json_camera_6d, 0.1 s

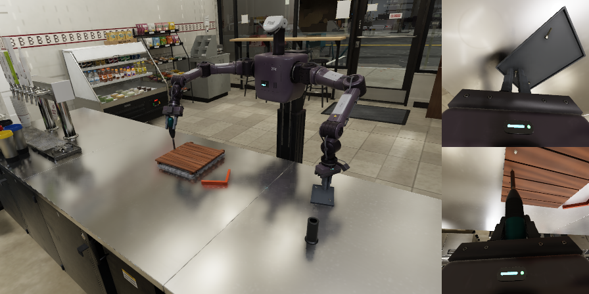R -294 -114 1612, -13 98 -15, 95 8 -29, 36. L 489 186 1290, 6 91 42, -92 21 -34, 10. Base. Camera 751, -6 -91 -42
{"right": {"position": [-0.294, -0.114, 1.612], "rotation": [0.277, 0.176, 0.944, 0.953, 0.078, -0.294], "gripper": 0.036}, "left": {"position": [0.489, 0.186, 1.290], "rotation": [0.396, 0.366, -0.842, -0.916, 0.213, -0.338], "gripper": 0.010}, "base": [0.000, 0.000, 0.000]}

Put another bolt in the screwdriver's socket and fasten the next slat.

{"right": {"position": [-0.293, -0.113, 1.611], "rotation": [0.278, 0.175, 0.945, 0.953, 0.076, -0.295], "gripper": 0.026}, "left": {"position": [0.489, 0.186, 1.290], "rotation": [0.396, 0.367, -0.842, -0.917, 0.213, -0.339], "gripper": 0.000}, "base": [0.000, 0.000, 0.000]}
